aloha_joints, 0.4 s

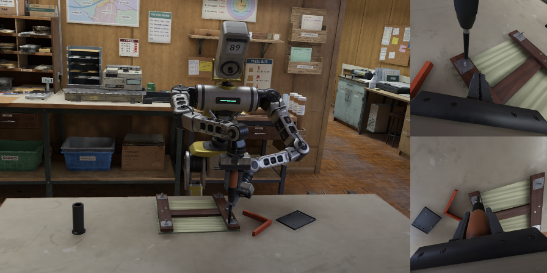R joints 83 4 -80 45 78 -93 40, 578 -56 948, 0 0 -100, 0 -100 0, 34. L joints 47 22 -76 91 -156 44 35, 505 -45 820, 55 -50 -67, -67 -74 0, 2. Torso joints 427. Base. Camera 1874 -374 1515, -95 15 -28, 14 99 6
[0.812, 0.378, -1.331, 1.595, -2.719, 0.775, 0.619, 0.01, 1.452, 0.077, -1.388, 0.792, 1.364, -1.617, 0.702, 0.31, 0.427, 0.000, 0.000, 0.000]

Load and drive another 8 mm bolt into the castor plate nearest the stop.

[0.796, 0.367, -1.336, 1.559, -2.729, 0.745, 0.612, 0.00, 1.443, 0.083, -1.387, 0.797, 1.364, -1.607, 0.701, 0.22, 0.427, 0.000, 0.000, 0.000]
